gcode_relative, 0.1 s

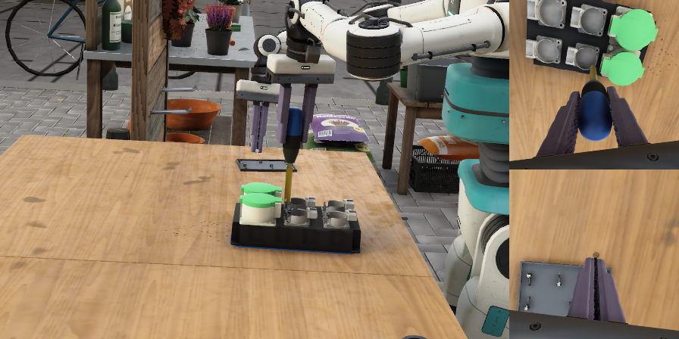R 560 -287 824, 1 26 -96, 97 23 8, 3. L 446 109 959, 5 -11 -99, 91 42 0, 36. Base. Camera 337 1789 1363, 10 -96 -27, -99 -12 6

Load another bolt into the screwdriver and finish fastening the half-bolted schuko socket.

T1 G91 G1 X-4.4 Y16.9 Z2.7 A3.7 B0.1 C-0.7 S0.0
T2 G91 G1 X0.0 Y0.0 Z0.0 A0.0 B0.0 C0.0 S26.3
